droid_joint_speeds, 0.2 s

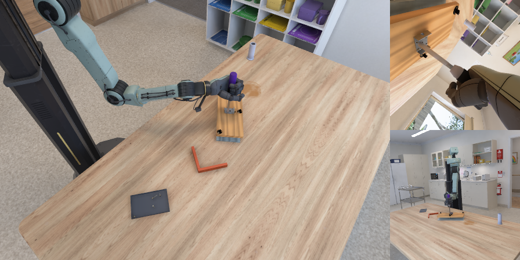R joints 32 11 99 45 -33 -133, 708 -320 208, 69 -72 -5, 72 69 -6, 0, tips 44 76 123, 27 49 77, 7 48 77, -13 45 71. Torso joints 603. Base. Camera 229 -986 945, 21 59 -78, 94 -34 0

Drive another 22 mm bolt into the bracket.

[0.02, 0.02, -0.04, 0.04, 0.00, -0.04, 1.00, 0.000, 0.000, 0.000, 0.000, 0.000, 0.000, 0.001, 0.000, 0.005, 0.000, 0.000, 0.000, 0.000, 0.000, 0.000, 0.00]
